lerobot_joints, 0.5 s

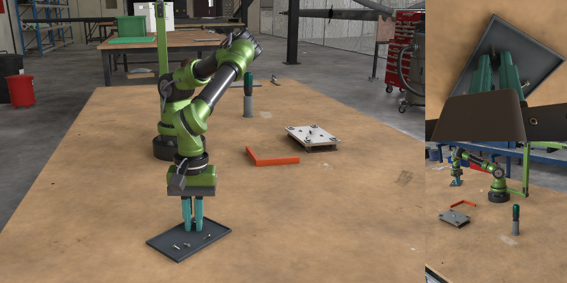R joints 52 63 -62 89 -99 -78 -4, -6 -480 775, 0 0 -100, 98 -21 0, 12. Camera -70 -1216 1199, 14 94 -32, 99 -15 -2
{"j1.pos": 52.2, "j2.pos": 62.8, "j3.pos": -62.4, "j4.pos": 89.2, "j5.pos": -98.6, "j6.pos": -78.2, "j7.pos": -4.0, "grip.pos": 13}

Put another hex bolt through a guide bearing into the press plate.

{"j1.pos": 52.3, "j2.pos": 62.9, "j3.pos": -62.2, "j4.pos": 89.3, "j5.pos": -98.5, "j6.pos": -78.0, "j7.pos": -4.3, "grip.pos": 5}
